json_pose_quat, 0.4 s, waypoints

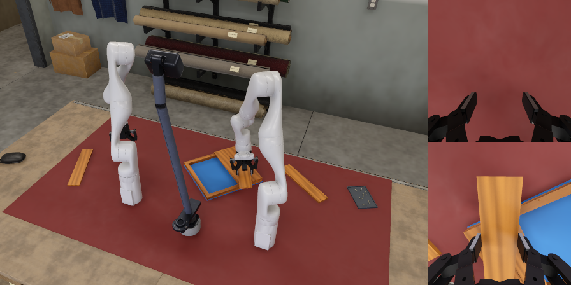R 361 -136 846, 5 -9 -100, -36 93 -10, 59. L 318 525 846, 3 -3 -100, 51 -86 4, 76. Camera -997 -499 2074, 74 29 -60, 37 -93 1
{"right": {"position": [0.361, -0.136, 0.846], "rotation": [0.017, -0.184, 0.982, -0.047], "gripper": 0.059}, "left": {"position": [0.318, 0.525, 0.846], "rotation": [0.020, 0.965, 0.262, 0.010], "gripper": 0.076}}

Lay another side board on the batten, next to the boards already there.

{"right": {"position": [0.359, -0.055, 0.843], "rotation": [0.020, -0.360, 0.932, -0.048], "gripper": 0.053}, "left": {"position": [0.266, 0.610, 0.844], "rotation": [0.013, 0.971, 0.238, 0.004], "gripper": 0.077}}
